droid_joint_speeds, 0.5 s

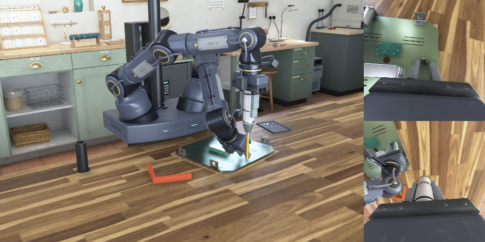R joints -18 66 17 26 -34 98 -67, 639 -37 254, -1 0 -100, 100 2 -1, 35. L joints -42 77 -27 71 -21 75 -38, 485 82 33, -13 65 -74, 98 21 0, 24. Torso joints 482. Base. Camera 1546 -836 614, -81 50 -31, 53 85 -2

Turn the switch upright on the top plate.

[0.00, 0.00, 0.00, 0.00, 0.00, 0.00, 0.00, 1.00, 0.00, 0.00, 0.00, 0.00, 0.00, 0.00, 0.00, 0.87, 0.000, 0.000, 0.000, 0.000]
